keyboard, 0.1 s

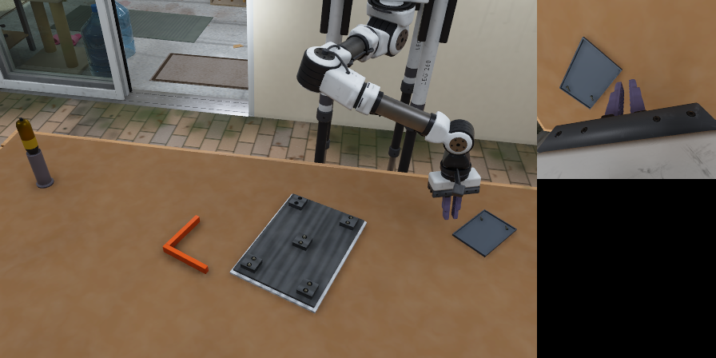R 472 851 881, 13 99 -11, -99 13 -2, 11. Base. Camera 1671, 1 64 77, 100 -1 0

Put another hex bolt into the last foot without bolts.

> d21 f3 w5 i3 e1 j1
